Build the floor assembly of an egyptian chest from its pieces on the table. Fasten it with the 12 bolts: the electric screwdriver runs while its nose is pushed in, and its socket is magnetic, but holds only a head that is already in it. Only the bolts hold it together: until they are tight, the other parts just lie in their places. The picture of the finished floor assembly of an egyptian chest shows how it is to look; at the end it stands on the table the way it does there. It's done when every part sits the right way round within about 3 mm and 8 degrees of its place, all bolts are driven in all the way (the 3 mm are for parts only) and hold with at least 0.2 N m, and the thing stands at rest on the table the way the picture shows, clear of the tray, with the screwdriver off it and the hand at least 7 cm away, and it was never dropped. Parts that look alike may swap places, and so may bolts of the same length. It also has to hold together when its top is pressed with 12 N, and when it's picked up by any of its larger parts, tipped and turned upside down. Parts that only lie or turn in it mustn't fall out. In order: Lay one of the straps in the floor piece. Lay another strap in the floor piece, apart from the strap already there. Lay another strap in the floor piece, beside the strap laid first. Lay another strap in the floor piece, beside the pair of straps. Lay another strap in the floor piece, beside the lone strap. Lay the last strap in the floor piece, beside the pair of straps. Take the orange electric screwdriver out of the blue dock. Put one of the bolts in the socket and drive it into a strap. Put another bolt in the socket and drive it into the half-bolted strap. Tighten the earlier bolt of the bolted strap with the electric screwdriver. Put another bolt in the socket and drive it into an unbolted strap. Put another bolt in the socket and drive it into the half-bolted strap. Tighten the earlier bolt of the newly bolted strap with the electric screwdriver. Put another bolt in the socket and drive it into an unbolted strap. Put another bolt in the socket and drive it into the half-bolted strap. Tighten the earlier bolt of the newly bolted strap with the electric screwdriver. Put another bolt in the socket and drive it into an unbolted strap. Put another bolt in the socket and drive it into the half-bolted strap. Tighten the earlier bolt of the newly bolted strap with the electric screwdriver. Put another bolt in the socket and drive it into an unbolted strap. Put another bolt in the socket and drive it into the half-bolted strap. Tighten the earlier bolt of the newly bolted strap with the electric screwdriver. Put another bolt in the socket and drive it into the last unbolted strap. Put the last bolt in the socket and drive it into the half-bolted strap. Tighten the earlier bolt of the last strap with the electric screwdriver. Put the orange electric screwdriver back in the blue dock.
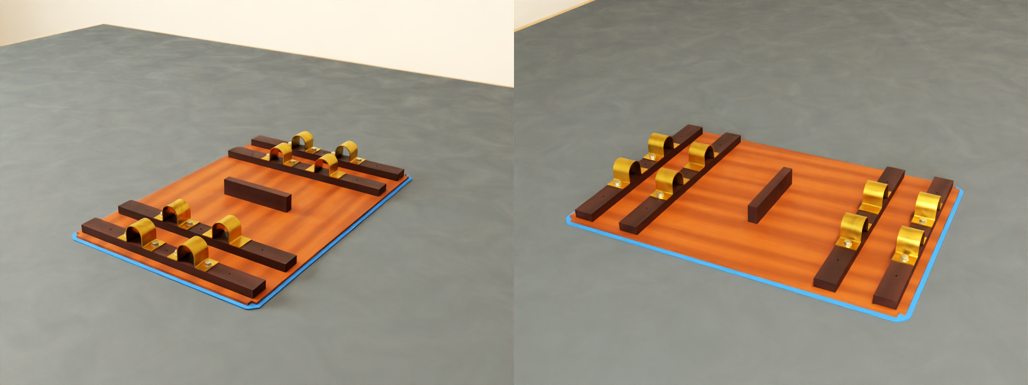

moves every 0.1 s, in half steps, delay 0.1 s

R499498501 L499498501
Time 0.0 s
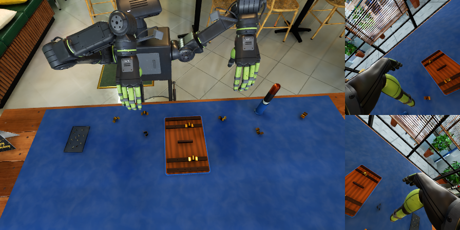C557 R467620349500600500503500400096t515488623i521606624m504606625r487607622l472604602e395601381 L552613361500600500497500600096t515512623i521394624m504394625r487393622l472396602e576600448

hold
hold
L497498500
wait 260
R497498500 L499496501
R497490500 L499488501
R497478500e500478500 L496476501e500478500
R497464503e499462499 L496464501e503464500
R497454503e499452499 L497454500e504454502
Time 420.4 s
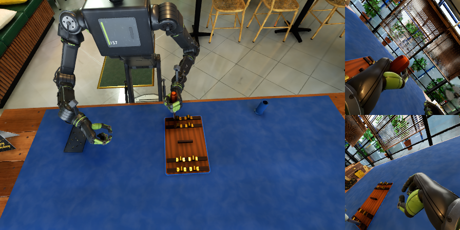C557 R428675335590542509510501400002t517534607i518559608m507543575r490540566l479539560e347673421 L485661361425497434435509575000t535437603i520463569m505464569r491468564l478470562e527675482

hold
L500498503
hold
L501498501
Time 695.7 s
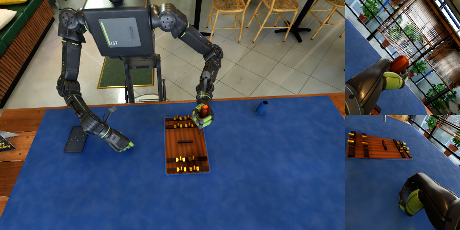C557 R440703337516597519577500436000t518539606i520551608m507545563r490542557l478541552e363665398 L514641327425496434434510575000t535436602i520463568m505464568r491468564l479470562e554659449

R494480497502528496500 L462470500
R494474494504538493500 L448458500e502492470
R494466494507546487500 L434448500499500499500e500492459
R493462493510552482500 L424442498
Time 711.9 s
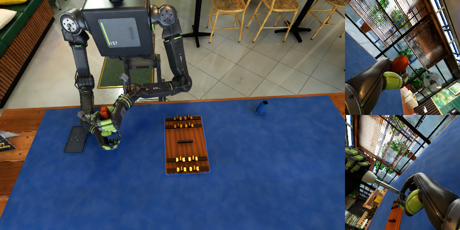C557 R439675329600494495495501400000t519540606i520550607m507545563r490542557l478541552e369684427 L424629324411491455454513588000t535436602i520463568m505464568r491468564l478470562e509672408

Rt499504498 L500488503
L501492501
hold
Rt500504498i500497498
L500496503501500499500
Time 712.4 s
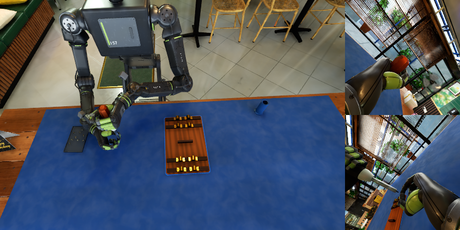C557 R439675329600494495495501400000t518540606i520550607m507545563r490542557l478541552e369684427 L424628324411491455454513588000t535436602i520463568m505464568r491468564l478470562e509670407

hold
Lr499489488
hold
hold
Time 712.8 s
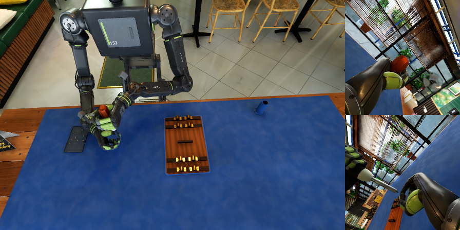C557 R439675329600494495495501400000t518540606i519550607m507545563r490542557l478541552e369684427 L424628324411491455454512588000t535436602i520463568m505464568r491468564l478470562e510670407

hold
hold
hold
Lm500490489
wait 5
Lm500490490
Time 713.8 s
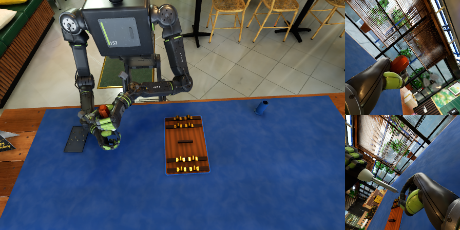C557 R439675329600494495495501400000t518540606i519550607m507545563r490542557l478541552e369684427 L424628324411491455454512588000t535436602i520463568m506464568r491468564l478470562e510670407

Lr498488489
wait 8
Lr499488489
hold
hold
hold
hold
hold
Ll499490485
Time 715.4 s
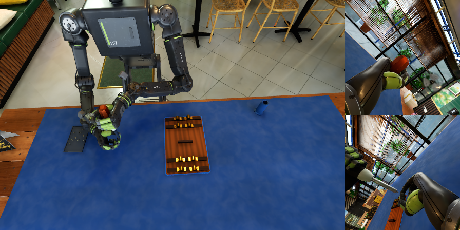C557 R439675329600494495495501400000t518540606i519550607m507545563r490542557l478541552e369684427 L424628324411491455454512588000t535436602i520463568m506464568r491468564l478470562e509670407

hold
hold
hold
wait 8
Ll500489484
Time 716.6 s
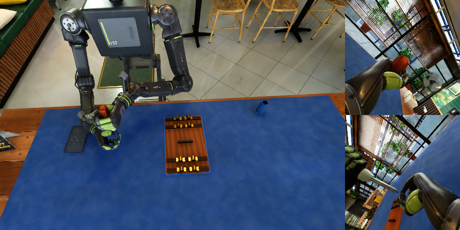C557 R439675329600494495495501400000t518540606i519550607m507545563r490542557l478541552e369684427 L424628324411491455454512588000t535436602i520463568m506464568r491468564l478470562e509670407

hold
hold
hold
hold
hold
hold
Lm499490491
hold
hold
hold
Lm500490490
hold
hold
hold
hold
hold
Lr498489488
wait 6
Lm500490490
Lr499488489
hold
hold
hold
hold
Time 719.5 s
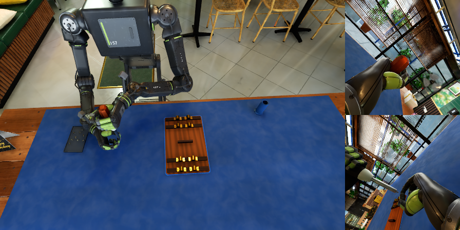C557 R439675329600494495495501400000t518540606i519550607m507545563r490542557l478541552e369684427 L424628324411491455454512588000t535436602i520463568m505464568r491468564l478470562e509670407

hold
R497498503t500502499i500499499m500500502r500500501l500500501e494500497 L504492502
R491500503t500500499i500502500m500499505r500498503l501498503e486498497 L513488499
R486498502499500501500t500495500i499508501m500499509r500499505l500499504 L533488497500496497500
R480498502498498504500i499509501m500499505r500499504l500499503 L555492491500494497500
R480496502500496511500l500500502 L575500489501494499500l499490485e559486513
